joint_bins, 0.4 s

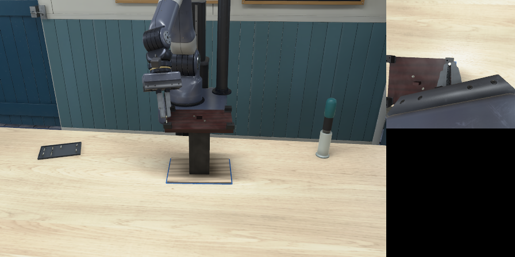R joints 5 20 98 20 37 -40, 538 6 230, 45 16 -88, 38 -93 2, 6. Torso joints 466. Base. Camera 1507 201 649, -90 -10 -43, -11 99 -1

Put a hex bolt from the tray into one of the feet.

128 129 128 128 127 127 0 128 128 128 128
